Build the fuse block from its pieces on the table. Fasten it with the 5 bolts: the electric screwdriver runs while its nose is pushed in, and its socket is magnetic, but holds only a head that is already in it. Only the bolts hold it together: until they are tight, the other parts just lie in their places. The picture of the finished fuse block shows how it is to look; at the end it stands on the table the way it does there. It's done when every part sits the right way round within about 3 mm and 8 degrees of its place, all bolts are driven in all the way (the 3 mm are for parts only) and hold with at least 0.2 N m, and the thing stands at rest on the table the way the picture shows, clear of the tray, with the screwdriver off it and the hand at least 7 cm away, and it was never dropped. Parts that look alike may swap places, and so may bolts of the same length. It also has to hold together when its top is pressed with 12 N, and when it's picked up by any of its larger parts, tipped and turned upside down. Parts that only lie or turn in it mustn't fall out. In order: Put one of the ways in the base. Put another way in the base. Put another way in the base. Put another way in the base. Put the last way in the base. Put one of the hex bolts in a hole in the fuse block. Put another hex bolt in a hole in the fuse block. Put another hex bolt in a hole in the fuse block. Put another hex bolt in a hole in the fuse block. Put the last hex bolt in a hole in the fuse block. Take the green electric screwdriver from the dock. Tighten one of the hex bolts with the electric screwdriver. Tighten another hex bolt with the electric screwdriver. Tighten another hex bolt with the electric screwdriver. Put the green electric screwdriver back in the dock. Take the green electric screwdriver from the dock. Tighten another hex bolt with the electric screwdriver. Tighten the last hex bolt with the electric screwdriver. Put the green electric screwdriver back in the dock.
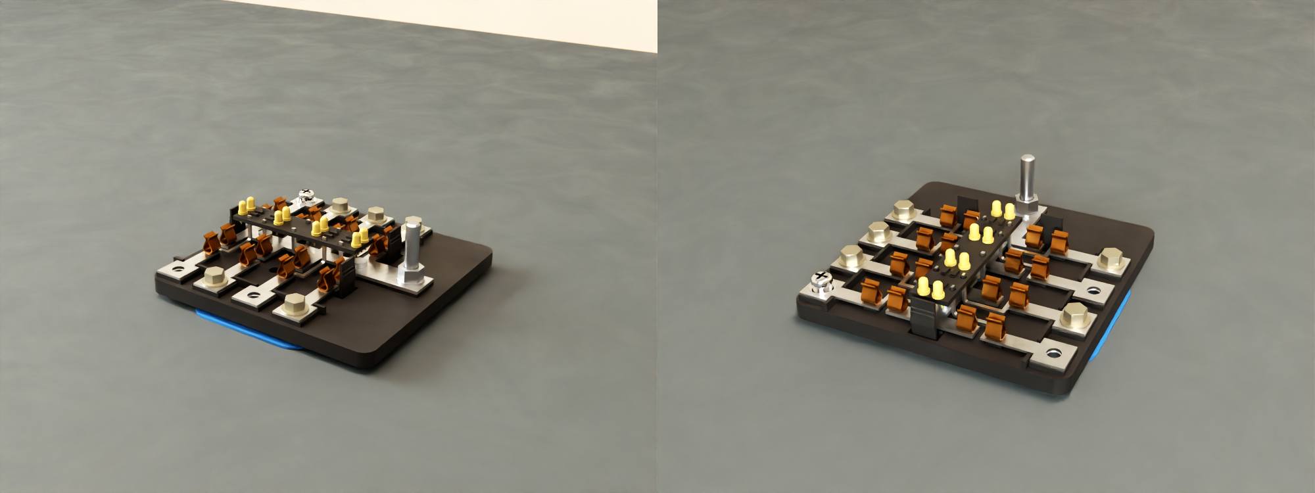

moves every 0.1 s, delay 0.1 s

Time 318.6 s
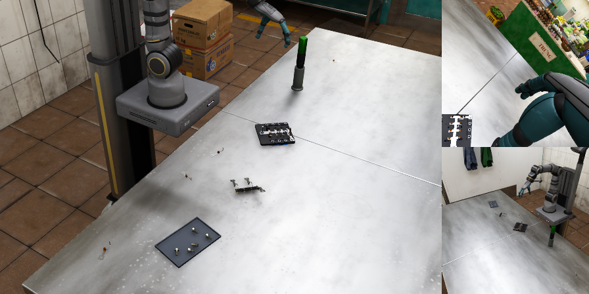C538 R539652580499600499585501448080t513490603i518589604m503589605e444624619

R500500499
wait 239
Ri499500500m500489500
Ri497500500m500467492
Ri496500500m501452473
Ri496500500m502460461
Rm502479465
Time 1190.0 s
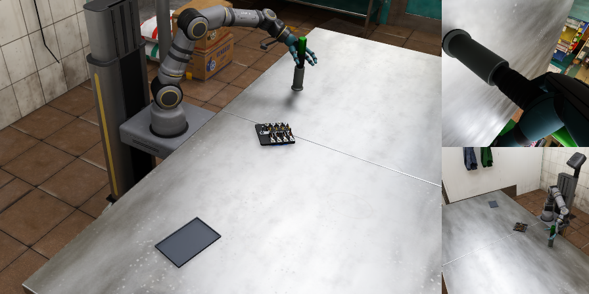C538 R579704645540546421578528555078t512493604i520583606m505585605e475660624

R484498531
R479497541
R476495547
R475493546
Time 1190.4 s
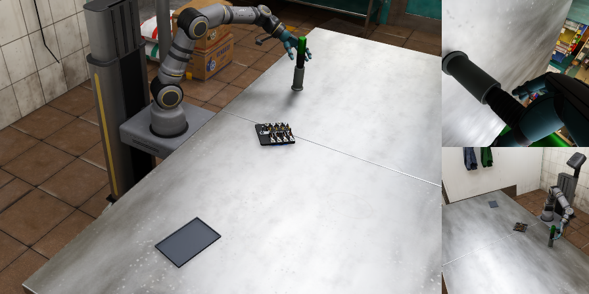C538 R573704655540546421578528555078t512493604i520582606m505585605e475660626

R478491541
R483491533
R488492524
R493495515
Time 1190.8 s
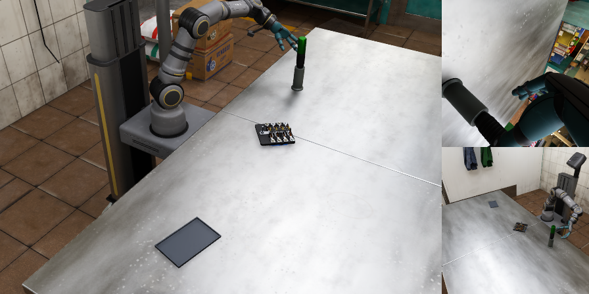C538 R566701669540546421578528555078t512493604i520582606m505585605e476662632

R496497507
hold
hold
hold
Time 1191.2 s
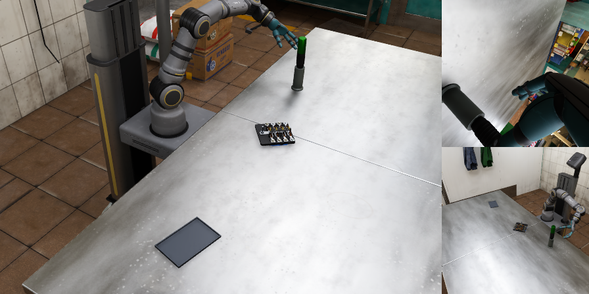C538 R565700671540546421578528555078t512493604i520582606m505585605e476662633

hold
hold
hold
hold
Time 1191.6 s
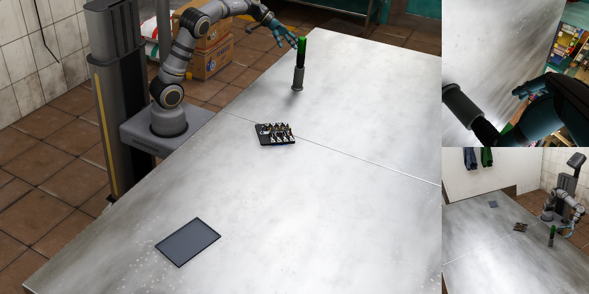C538 R565700671540546421578528555078t512493604i520582606m505585605e476662633

hold
hold
hold
hold
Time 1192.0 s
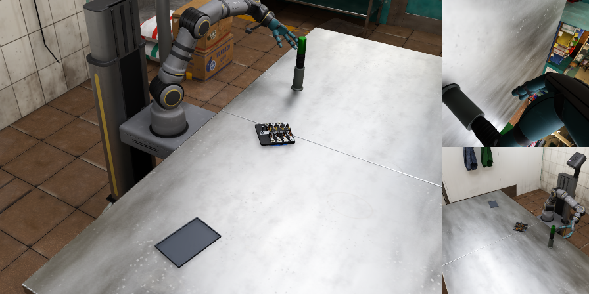C538 R565700671540546421578528555078t512493604i520582606m505585605e476662633

done
